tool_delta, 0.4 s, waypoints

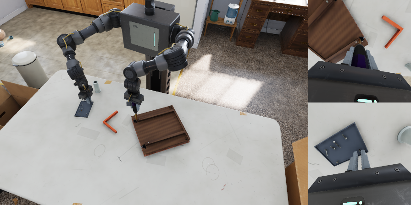R -470 1128 967, 1 100 -1, 33 0 94, 11. L -109 973 784, 0 100 0, -89 0 45, 33. Base. Camera 1166, 1 76 65, 100 -1 0

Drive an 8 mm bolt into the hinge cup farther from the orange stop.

R502501504499502502500 L499500499500500500467 B500500500
